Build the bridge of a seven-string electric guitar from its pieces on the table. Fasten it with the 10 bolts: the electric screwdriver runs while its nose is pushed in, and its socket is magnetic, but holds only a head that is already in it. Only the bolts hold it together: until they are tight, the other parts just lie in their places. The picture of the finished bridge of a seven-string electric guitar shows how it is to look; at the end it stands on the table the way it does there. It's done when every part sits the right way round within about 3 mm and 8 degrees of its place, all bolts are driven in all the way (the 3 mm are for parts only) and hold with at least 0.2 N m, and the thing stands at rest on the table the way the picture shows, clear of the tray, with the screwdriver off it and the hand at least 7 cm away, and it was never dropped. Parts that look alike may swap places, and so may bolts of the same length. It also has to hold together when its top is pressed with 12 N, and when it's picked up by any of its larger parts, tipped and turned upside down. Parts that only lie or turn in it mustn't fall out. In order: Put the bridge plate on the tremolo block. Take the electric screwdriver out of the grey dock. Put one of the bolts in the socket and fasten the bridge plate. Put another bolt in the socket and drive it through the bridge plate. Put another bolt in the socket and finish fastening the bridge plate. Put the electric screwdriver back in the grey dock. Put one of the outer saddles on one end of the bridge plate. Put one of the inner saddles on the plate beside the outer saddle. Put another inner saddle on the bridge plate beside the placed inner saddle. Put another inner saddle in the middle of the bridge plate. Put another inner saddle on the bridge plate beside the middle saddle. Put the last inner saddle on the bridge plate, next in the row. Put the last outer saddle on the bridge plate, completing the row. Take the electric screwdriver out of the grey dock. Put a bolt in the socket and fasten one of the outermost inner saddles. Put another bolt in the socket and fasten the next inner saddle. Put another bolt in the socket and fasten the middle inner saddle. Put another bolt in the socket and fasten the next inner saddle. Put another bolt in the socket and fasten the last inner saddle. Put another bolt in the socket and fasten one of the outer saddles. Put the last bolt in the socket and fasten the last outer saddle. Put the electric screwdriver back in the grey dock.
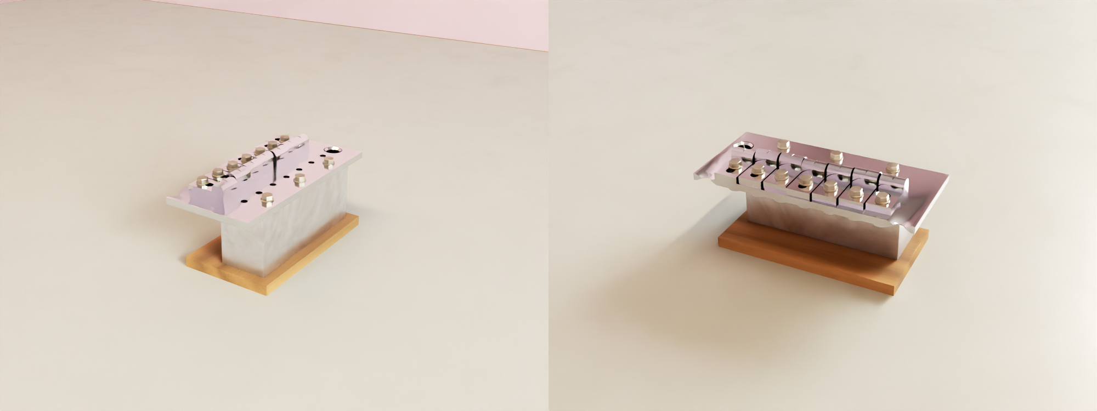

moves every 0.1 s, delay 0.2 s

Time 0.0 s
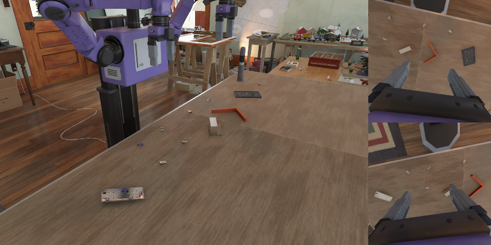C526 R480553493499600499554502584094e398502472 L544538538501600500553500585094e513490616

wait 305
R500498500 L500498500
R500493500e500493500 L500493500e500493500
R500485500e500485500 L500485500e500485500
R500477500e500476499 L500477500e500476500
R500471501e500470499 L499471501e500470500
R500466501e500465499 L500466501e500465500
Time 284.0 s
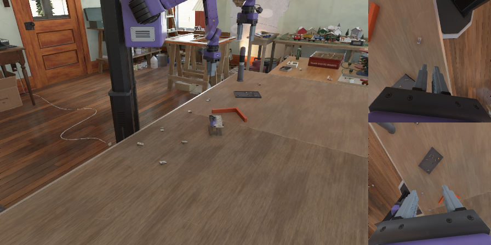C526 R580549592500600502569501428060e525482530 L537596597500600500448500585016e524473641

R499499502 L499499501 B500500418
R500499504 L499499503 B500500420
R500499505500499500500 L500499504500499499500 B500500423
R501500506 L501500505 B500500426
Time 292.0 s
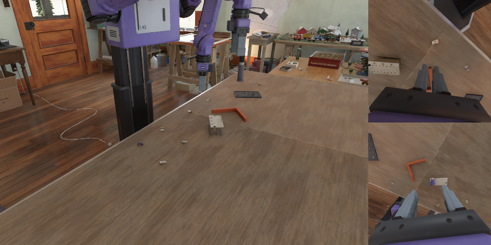C526 R553549509500600501512501401060e469488503 L522596539501600500510500599016e538468573

R465519484506499503500 L537507531e521500520
R459523481507499503500 L544509536500501500500
R457525480508498503500 L545511539500501500500
R457527480507498503500 L546511540500502500500e527505529
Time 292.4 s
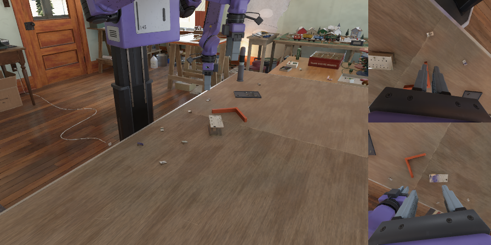C526 R543554505497600507513507401060e462487492 L532598548500600500511500599016e544468580

R457527480506498502500 L546510540
R456528481505499501500 L547510540e529509538
R455527481505499500500 L547511539501501499500
R456526480504500499500e460511473 L546511538501502499500e526514544
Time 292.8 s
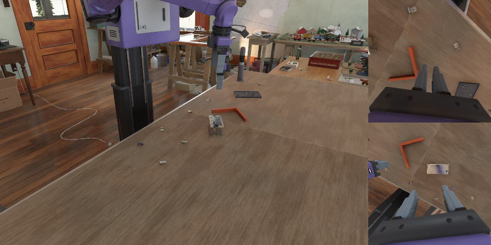C526 R528564497494599514515515402060e450488480 L549602562500600500513500599016e555471592

R456525479 L546510538
R457525479501501499500 L545509538500502499500
R457525480500500498500 L546508539e515516552
R457525480499501498500 L546508539500501500500
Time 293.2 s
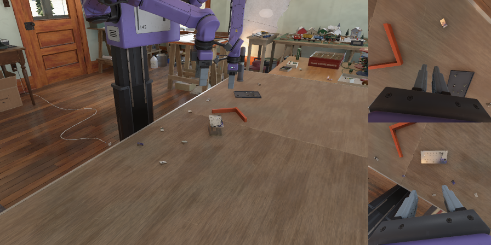C526 R512573490496598519515519403060e435492471 L566606576500600500515500599016e563476609

R458526480498501498500 L547508539500501500500
R458526480496502499500 L547508539
R457527479495502499500 L547509539500502499500e503523543
R457527478494501499500e463510494 L545509539
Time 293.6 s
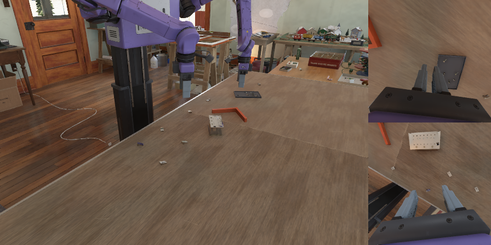C526 R496583482499599517515517403060e421495466 L583609590500600500517500599016e567483628

R458526479493501499500 L544509539
R462523482493501500500 L541508536501501499500e498524528
R467519485493501500500 L537508531
R474515488494501500500 L530507524500501500500
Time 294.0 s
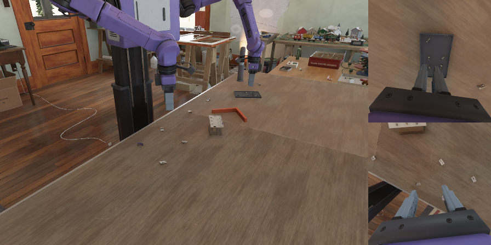C526 R481593475501600509513509401060e407498465 L599612605500600499518500598016e567492642

R480511490495500500500 L524505519500501500500
R487508493497500501500 L516503512
L508501506
hold
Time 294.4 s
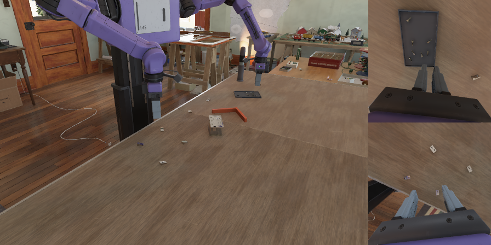C526 R472598470501600502512502401060e401499465 L610615613500600500520500598016e566498647

hold
hold
hold
hold
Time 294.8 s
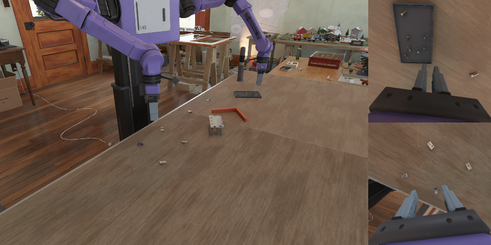C526 R471599470500600502512502401060e401499465 L611615614500600500520500598016e566498647

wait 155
L502500505500497500500
L506500515500492500500
L510499525500486500500
L513499532500482500500e494505515
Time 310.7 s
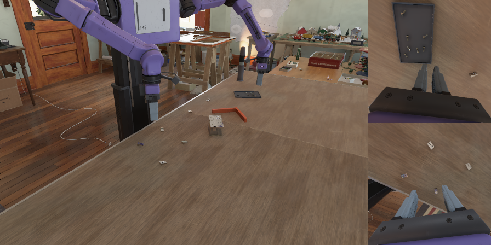C526 R471599470500600502512502401060e401499465 L612615616500600500516500599016e566499647

L514499537500480500521
L514500539500479500500
L514500539500478500500
L513501539501478500500e495508511
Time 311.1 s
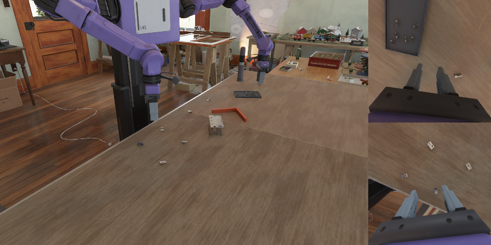C526 R471598470500600502512502401060e401499465 L616615629500600500492500600037e564500653

L513502540501479500500
L514502540501479499500
L513504536500480500500
L510509529500482500500
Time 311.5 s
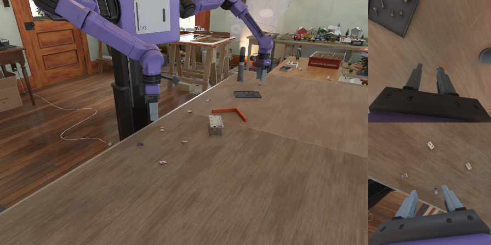C526 R471599470500600502512502401060e401500465 L620615642500600500468500595037e562503656

L507514520500486500500
L503516510
L501514503
hold
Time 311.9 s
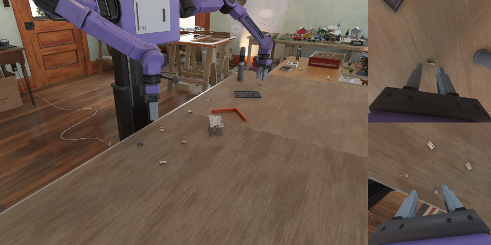C526 R471598470500600502512502401060e401500465 L624619651500600500449500586037e562508658

hold
hold
hold
hold
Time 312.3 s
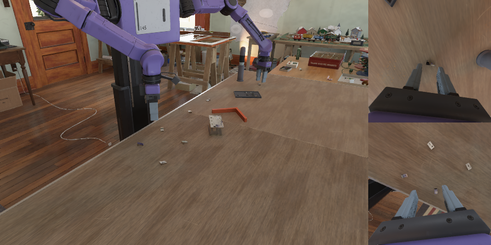C526 R471599470500600502512502401060e401500465 L624621652500600500448500586037e563510656

hold
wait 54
L500501500
L500504501
L500509501500501500500
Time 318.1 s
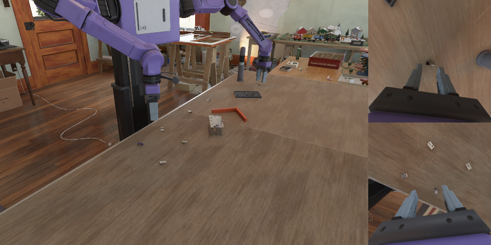C526 R471598470500600502512502401060e401500465 L624622652500600500448500586037e563510656

L500511500
L499512500500502500500
hold
hold
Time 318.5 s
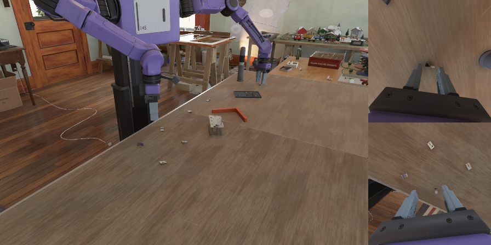C526 R471598470500600502512502401060e401500465 L624625652500600500450500586037e564512653

L500500500
L500500500
L500500500500500500463
hold
hold
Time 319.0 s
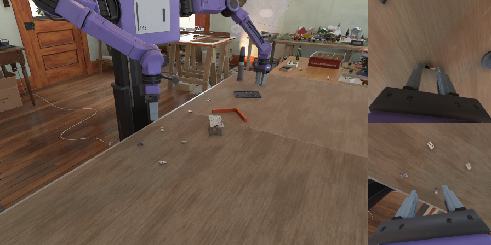C526 R471598470500600502512502401060e401500465 L623626652500600500450500587035e565513652

hold
hold
hold
hold
L500500500
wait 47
R502499502500500499500 L500497500
R510498510500500498500 L500490500
R520496519500499496500 L498483497500500501500
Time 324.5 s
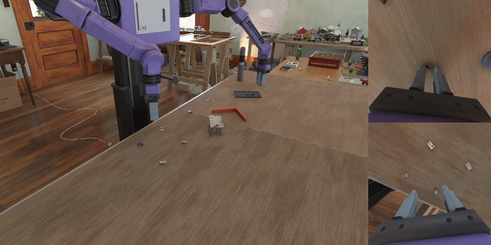C526 R471598470501600502512502401060e401500465 L624626652500600500450500587023e565513652

R530495530501498495500 L491479488499501504500e491491517
R537494537501498493500e529498499 L483479476497501508500
R542493542501498493500 L474482464496502511500
R544493543502498492500 L469486455495503513500
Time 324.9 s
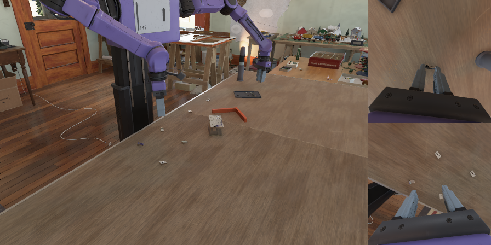C526 R479597478505600502514501401060e406498465 L622620649498600500451499587023e563510656

R545492544502498492500e538501504 L466489451495503514500
R545492544502498492478 L465491450495503514500e506493490
R546491544501498492500 L464492450495503514500
R546491543501498492500 L464492451495503514500
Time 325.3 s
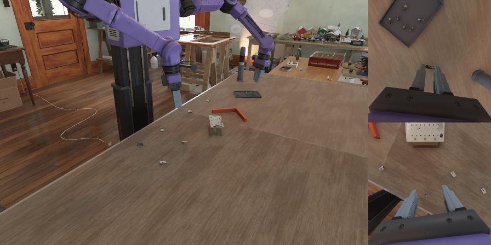C526 R496594495515599504516502401040e423498466 L610615631480598494454497589023e562506656

R546491543502498492500e539502513 L465492451495503514500
R545492543502498492500 L465492450495503514500
R545494543502498492500e537507517 L464492449494503514500
R543495541501499492500 L463491449494503514500
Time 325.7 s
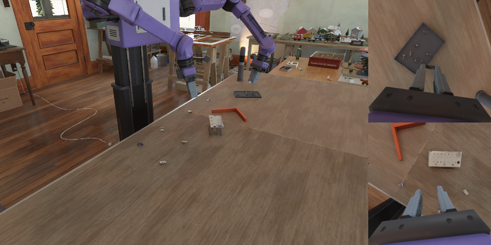C526 R513591511524597507519502402038e438498471 L598612614464593489459495591023e566504650

R538498535501499492500 L463492450494503514500
R532501527501499494500e525510514 L465492450495503514500
R524506515501499496500 L465493449495502514500
R517509507 L465492449495502514500
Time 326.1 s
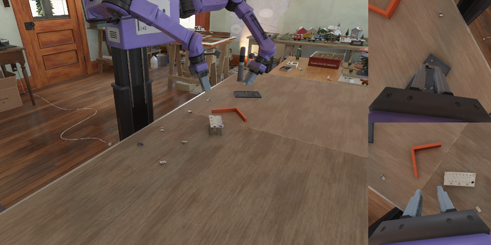C526 R527591525532594508521502402038e450501478 L586610596449585485463494593023e569504641

R509507501 L465491449494502514500e506509472
L466490449494503514500
L466491450494503514500
L466492449495503514500
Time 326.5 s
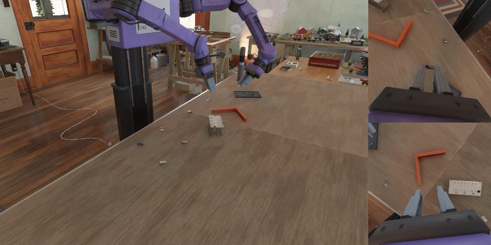C526 R531593527533594509521502402038e454504480 L574607577435574482467494594023e572506630

R500500499 L466492449495502514500
L467492449495502513500
L468492450494502513500e498519469
L467492451494502513500
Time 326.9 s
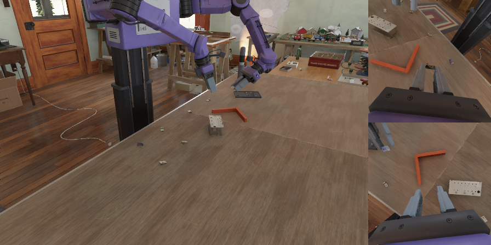C526 R531593526534594509521502402038e453504479 L562604559423560481472494596023e572510617

L467492453495502513500
L468491455495502513500
L471492459496502512500
L476493465496502510500
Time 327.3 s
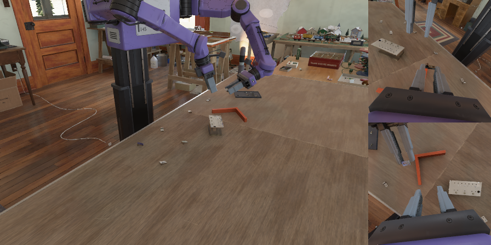C526 R531593527534594509521502402038e453505479 L551601542413546480476496597023e571517605

L483495473497501507500
L488496481498500505500
L494498489
L497499496499500501500
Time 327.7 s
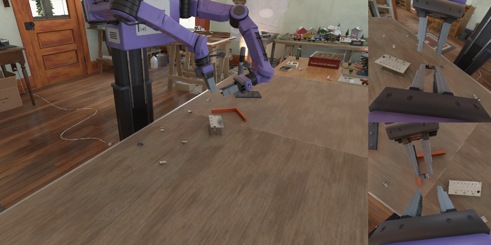C526 R531593526534594509521502402038e453505479 L544599531409536480478498598023e568522597

hold
hold
hold
hold
hold
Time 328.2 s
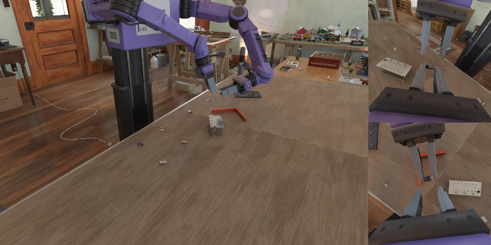C526 R531593527534594509521502402038e453505479 L543599530408535480478498598023e568523596

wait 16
R500500500
R502501500
R504502500
R505503500
R505503501
R505503501
R504503501
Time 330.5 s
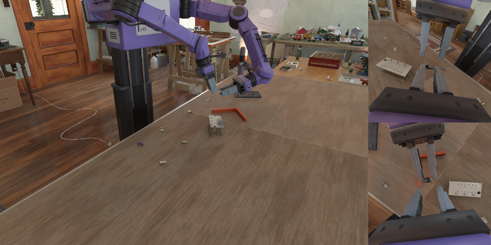C526 R533594526534594509521502402038e454505480 L543599530408535480478498598023e568523596

R504503500
R504504500
R505504500
R505503501
